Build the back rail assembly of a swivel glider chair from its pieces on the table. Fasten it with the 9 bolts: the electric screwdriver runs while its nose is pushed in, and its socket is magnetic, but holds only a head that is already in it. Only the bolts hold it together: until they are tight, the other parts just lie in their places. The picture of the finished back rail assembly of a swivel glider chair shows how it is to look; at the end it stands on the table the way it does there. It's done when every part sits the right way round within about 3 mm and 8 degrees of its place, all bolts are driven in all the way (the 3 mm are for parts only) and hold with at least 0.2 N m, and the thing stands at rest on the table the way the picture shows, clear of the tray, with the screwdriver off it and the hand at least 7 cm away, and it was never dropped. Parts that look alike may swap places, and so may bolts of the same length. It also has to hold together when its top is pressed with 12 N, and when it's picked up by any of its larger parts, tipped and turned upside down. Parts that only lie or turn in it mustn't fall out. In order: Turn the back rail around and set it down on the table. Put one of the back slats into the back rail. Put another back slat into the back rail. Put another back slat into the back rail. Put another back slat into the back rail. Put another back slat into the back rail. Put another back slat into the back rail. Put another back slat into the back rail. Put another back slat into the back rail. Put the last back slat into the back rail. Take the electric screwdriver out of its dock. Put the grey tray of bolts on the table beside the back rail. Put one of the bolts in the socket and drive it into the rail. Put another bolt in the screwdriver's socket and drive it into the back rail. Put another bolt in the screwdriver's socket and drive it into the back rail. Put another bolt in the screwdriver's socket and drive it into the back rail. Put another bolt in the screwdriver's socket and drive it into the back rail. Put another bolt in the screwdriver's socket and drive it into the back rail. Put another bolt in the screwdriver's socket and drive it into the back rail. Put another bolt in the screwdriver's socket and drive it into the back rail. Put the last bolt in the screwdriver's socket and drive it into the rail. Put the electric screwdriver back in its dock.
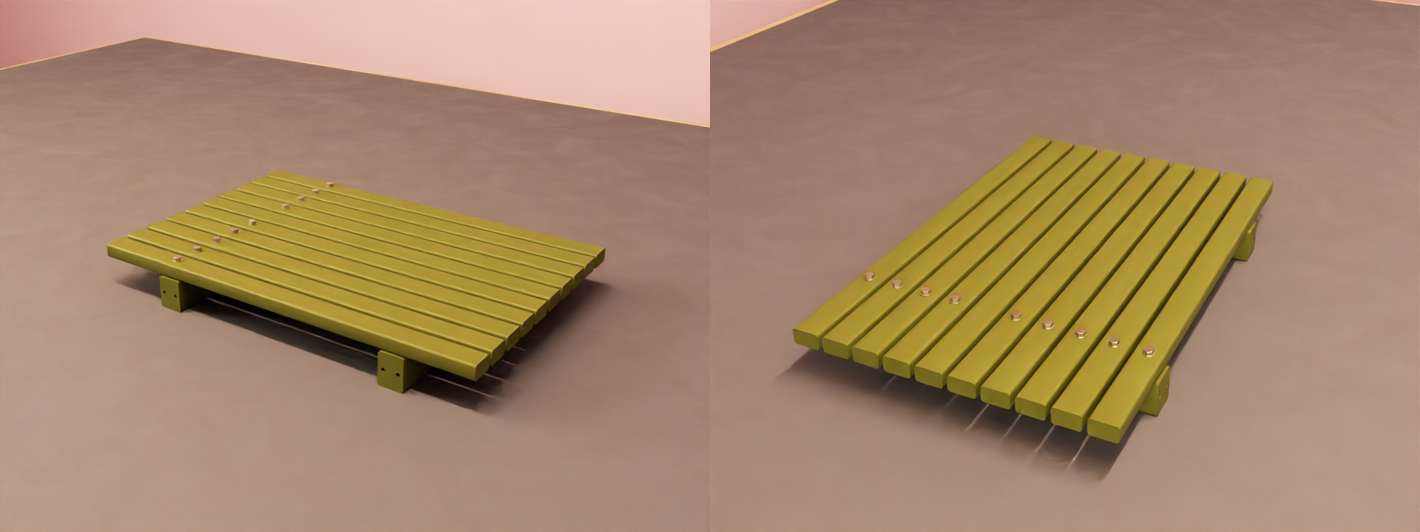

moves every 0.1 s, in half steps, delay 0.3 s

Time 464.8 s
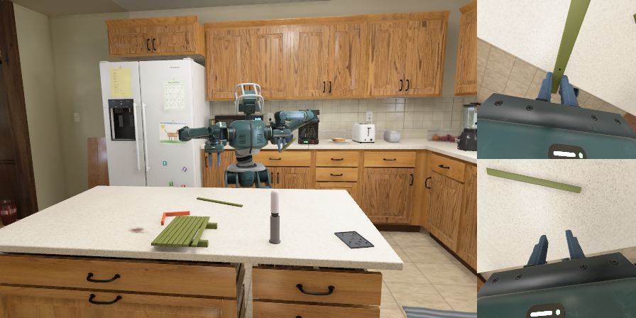C509 R461590723501600493402503518036e410544782 L566569746502598483401500487017e624518802

R492538446504522500500
R494528460502516500500
R497516476500508500500
hold
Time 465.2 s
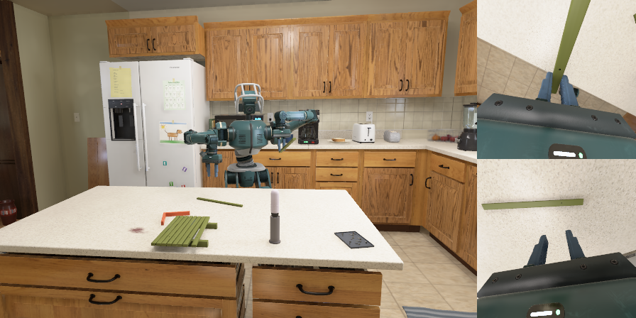C509 R458602709500600499408501540036e421549774 L566569746502598483401500487017e624518802

hold
R500500500500500500500
R500500500
hold
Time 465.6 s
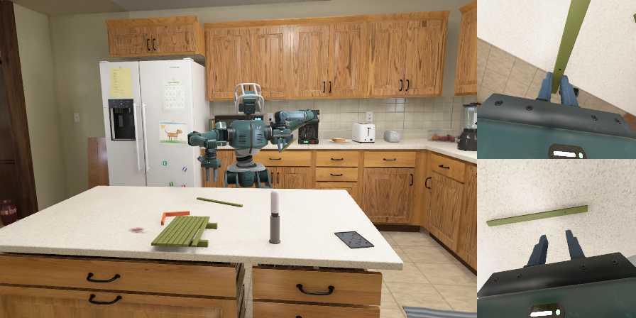C509 R458606703500600500411500546036e426550771 L566569746502599483401500487017e624518802

hold
hold
hold
hold
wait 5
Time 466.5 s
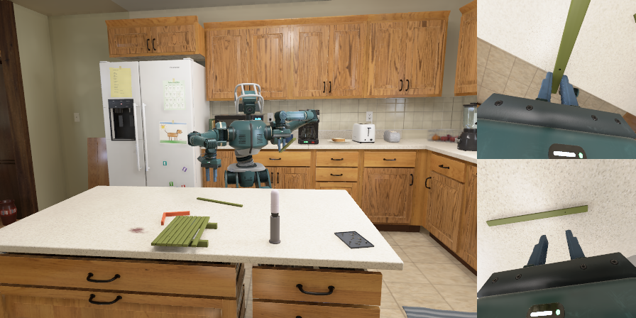C509 R458606703500600500411500546036e426550771 L566569746502599483401500487017e624518802

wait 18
R500500500500504500500
R498500500500512500500
R496502500500524500500
R494504500500542500500
R494506502498556500500
R494506502498562500500
R494506502500564500500e494496502
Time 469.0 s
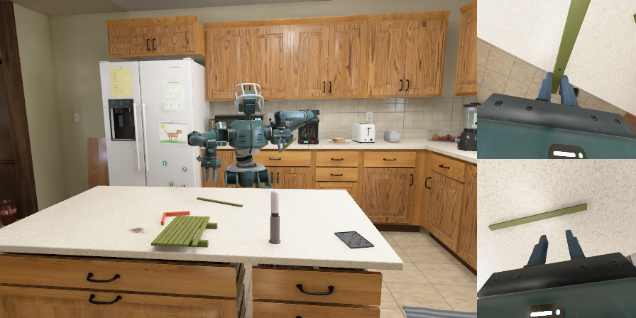C509 R457606703500600500416500555036e426550771 L566569746502599483401500487017e624518802

R494506502500566498500
R494504500498566498500
R494504502498566500500
R492506502500566500500
